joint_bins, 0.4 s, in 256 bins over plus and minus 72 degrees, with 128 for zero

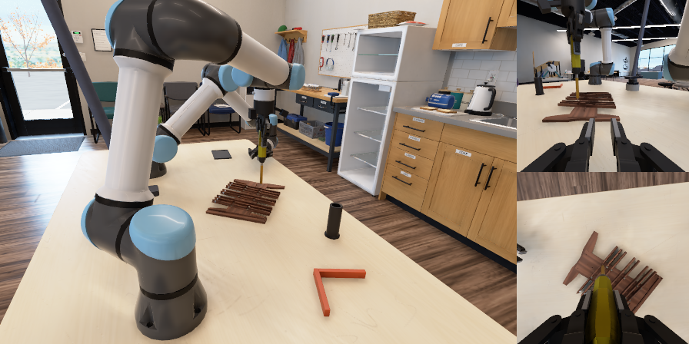R joints 37 18 87 105 90 43, 468 52 227, 1 0 -100, -10 -99 0, 28. L joints -17 51 80 41 57 0, 543 293 76, -64 -77 -1, -77 64 0, 22. Camera 39 -926 521, 36 85 -37, 92 -38 3

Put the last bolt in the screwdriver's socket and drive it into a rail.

128 129 130 131 128 128 56 128 128 128 128 128 128 66
